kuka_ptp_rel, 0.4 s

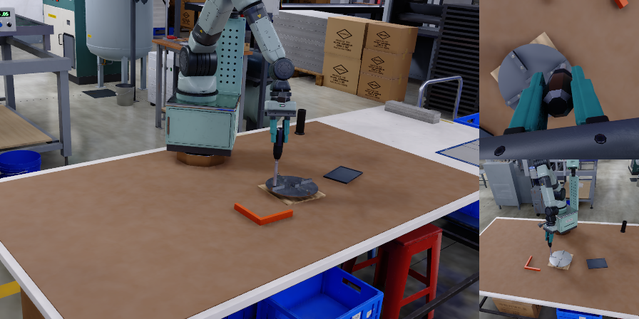R joints -30 30 27 124 -58 27 -90, 303 292 205, 27 6 -96, 24 -97 0, 29. Camera 1976 261 739, -94 -5 -35, -8 99 7

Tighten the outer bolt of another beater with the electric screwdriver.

PTP_REL {A1 -0.17, A2 0.09, A3 -0.09, A4 -0.03, A5 -0.12, A6 -0.02, A7 0.21}
GRIP(0.0)
